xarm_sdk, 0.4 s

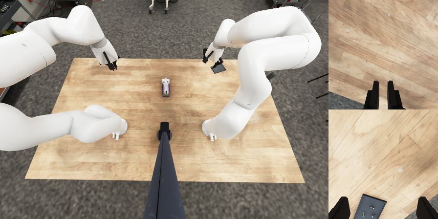R 536 -335 131, -1 0 -100, 74 67 0, 89. L 378 317 261, 0 0 -100, -46 89 0, 12. Camera -104 1 782, 36 0 -93, 1 -100 0
right.set_servo_cartesian([536.1, -335.1, 130.5, -179.7, -0.4, 132.4])
right.set_gripper_position(850)
left.set_servo_cartesian([378.0, 317.3, 261.0, -180.0, 0.1, -152.6])
left.set_gripper_position(115)

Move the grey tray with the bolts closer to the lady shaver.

right.set_servo_cartesian([575.7, -421.4, 113.0, -179.8, 0.1, 118.8])
